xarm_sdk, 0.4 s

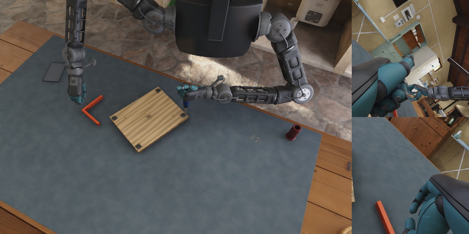R 260 -589 128, 0 1 -100, 100 0 0, 3, tips 17 34 106, 18 60 108, 6 43 74, -10 40 66. L 202 -149 235, -51 -86 8, -86 50 -10, 0, tips 55 -100 78, 22 -33 64, 5 -30 61, -11 -29 61. Base. Camera 987 -71 1172, -54 -5 -84, -10 100 0
right.set_servo_cartesian([260.2, -588.9, 127.6, -179.9, -0.5, 89.8])
right.set_gripper_position(23)
right.move_thumb(17.3, 34.0, 106.1)
right.move_index(18.3, 59.9, 108.0)
right.move_middle(6.4, 43.3, 73.9)
right.move_ring(-9.9, 40.2, 66.2)
left.set_servo_cartesian([201.6, -149.4, 235.3, -50.9, -83.0, 110.6])
left.set_gripper_position(0)
left.move_thumb(54.6, -99.5, 78.1)
left.move_index(22.5, -32.8, 63.6)
left.move_middle(5.2, -29.9, 61.1)
left.move_ring(-10.8, -28.5, 60.9)
base.move(0.0, 0.0, 0.0)

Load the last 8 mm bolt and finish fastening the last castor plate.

right.set_servo_cartesian([260.0, -588.6, 127.5, -179.9, -0.5, 89.8])
right.set_gripper_position(20)
right.move_thumb(17.4, 33.8, 106.2)
right.move_index(18.4, 60.2, 108.0)
right.move_middle(6.4, 43.3, 74.0)
right.move_ring(-9.9, 40.2, 66.3)
left.set_servo_cartesian([203.0, -149.2, 230.8, -47.1, -82.9, 106.9])
left.move_thumb(54.5, -99.5, 78.1)
left.move_index(22.1, -34.9, 62.2)
left.move_middle(5.1, -34.0, 56.7)
left.move_ring(-11.3, -30.9, 57.5)
